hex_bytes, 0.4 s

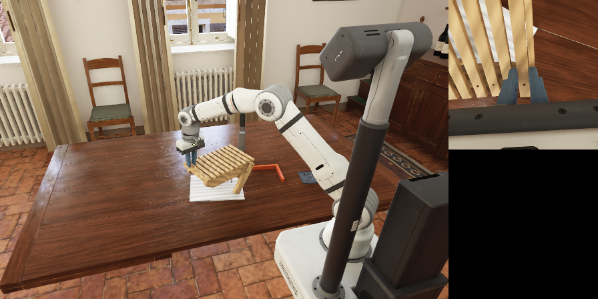R -143 696 1075, -4 100 4, -78 0 -62, 15. Base. Camera 874, 0 50 86, 100 0 0

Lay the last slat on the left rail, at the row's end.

8008008007FC8077ECBA1800800800
